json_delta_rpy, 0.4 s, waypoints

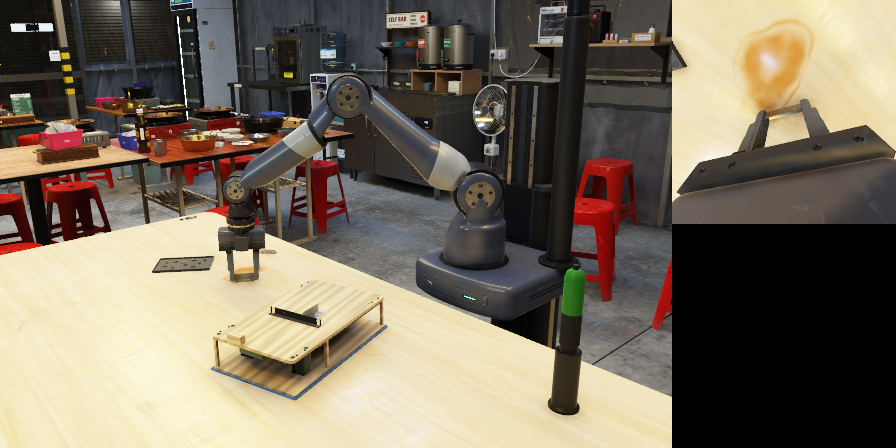R 475 -375 775, 1 -1 -100, -85 53 -1, 48. Base. Camera 1183 888 1332, -60 -75 -29, -78 63 -3

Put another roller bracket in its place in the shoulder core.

{"arm": {"position": {"x": 0.0, "y": 0.0, "z": 12.0}, "rotation": {"roll": 0.0, "pitch": -0.2, "yaw": 0.0}, "grip": 0.35}}
